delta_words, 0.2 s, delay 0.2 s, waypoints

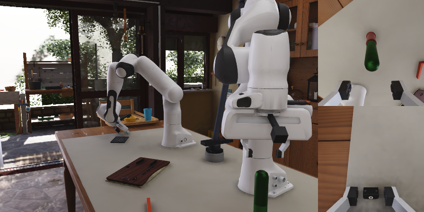R -252 468 2032, 67 68 31, 41 0 -91, 37. L 250 202 632, -1 100 0, -100 -1 8, 58. Camera 487, 0 14 99, 100 1 0

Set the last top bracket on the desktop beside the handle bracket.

R down 2 L right 0
